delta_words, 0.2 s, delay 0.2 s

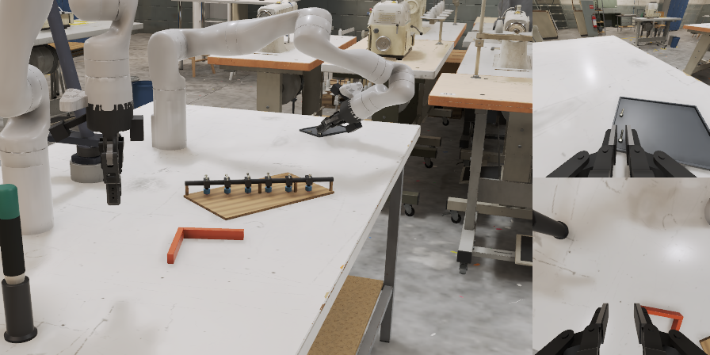R -250 394 1141, 0 100 -1, -15 1 99, 34. L 186 533 2133, -62 54 57, 68 0 74, 11. Camera 1326, 0 31 95, 100 -1 0

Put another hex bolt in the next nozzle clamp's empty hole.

L right 1 down 5 away 1 tipaway 0
